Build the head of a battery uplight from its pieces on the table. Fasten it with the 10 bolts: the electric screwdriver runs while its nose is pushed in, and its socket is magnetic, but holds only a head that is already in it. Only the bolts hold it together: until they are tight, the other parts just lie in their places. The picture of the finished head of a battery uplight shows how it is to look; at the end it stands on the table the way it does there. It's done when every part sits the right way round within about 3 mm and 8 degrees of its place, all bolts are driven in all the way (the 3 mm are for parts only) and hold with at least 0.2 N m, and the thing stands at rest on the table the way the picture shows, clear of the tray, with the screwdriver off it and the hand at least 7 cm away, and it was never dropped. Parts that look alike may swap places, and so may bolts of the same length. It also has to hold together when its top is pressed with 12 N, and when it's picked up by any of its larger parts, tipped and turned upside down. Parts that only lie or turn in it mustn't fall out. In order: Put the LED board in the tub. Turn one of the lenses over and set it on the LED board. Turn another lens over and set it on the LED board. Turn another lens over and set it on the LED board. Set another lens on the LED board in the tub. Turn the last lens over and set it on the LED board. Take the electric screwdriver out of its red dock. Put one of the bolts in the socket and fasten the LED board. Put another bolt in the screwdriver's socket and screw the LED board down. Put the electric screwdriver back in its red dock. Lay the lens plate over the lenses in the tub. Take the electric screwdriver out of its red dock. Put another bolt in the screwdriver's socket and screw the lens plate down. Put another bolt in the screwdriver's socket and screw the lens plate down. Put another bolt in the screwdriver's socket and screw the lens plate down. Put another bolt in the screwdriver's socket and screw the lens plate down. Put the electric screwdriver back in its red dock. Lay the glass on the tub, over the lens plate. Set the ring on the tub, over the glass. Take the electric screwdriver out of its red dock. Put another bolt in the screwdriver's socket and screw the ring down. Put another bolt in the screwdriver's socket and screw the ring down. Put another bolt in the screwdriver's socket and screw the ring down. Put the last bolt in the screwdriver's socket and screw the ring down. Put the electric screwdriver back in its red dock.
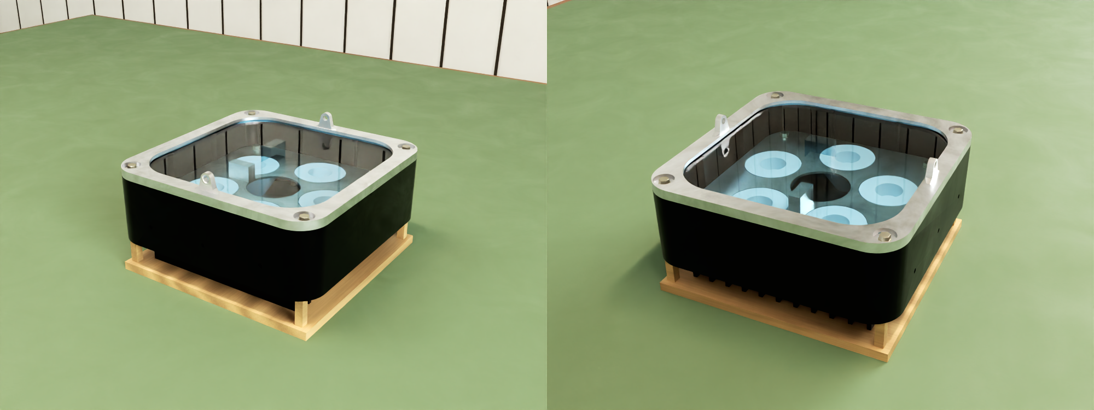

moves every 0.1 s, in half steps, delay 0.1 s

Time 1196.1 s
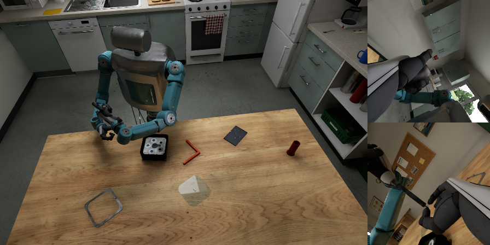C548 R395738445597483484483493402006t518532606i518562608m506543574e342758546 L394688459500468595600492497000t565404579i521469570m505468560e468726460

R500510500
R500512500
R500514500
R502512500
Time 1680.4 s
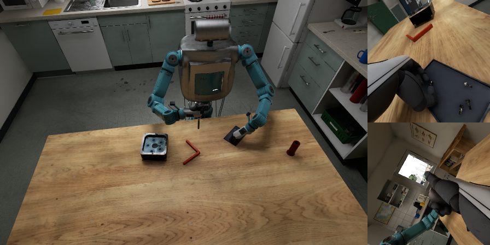C548 R524702470565470570575511435000t567595579i521531571m505532562e446742513 L578786465492598518589499546005t518468606i518439607m506456574e634739529

L500502500t500496499i500503499m500500498
Lt500496498i500504498m500500497
Lm500500497
Lt500498499m500500497
Lt500498500i500501500m500500497
Li500501500m500500497
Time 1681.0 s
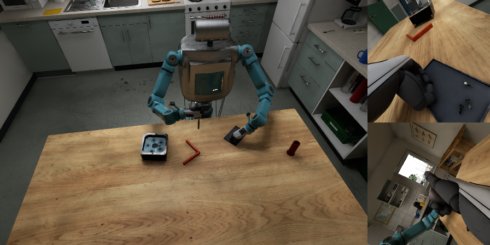C548 R524702470565470570575511435000t567595579i521531571m505532562e446742513 L578786465493598518589498546000t518463604i519443606m506456570e634739529

L500500500i500501500m500500497
Lt500498500i500502500m500500497
Lm500500497
Lm500500497
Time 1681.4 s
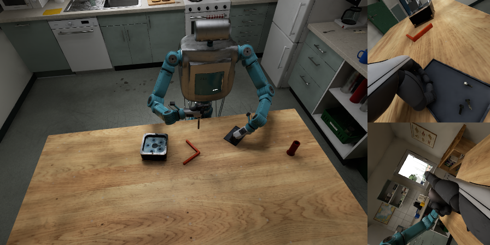C548 R524702470565470570575511435000t567595579i521531571m505532562e446742513 L578786465493598518589498546000t518462605i519444606m506456567e634739529

Lt500498500i500502500
L500494500m500499498
hold
L500502500t500498500i500502500
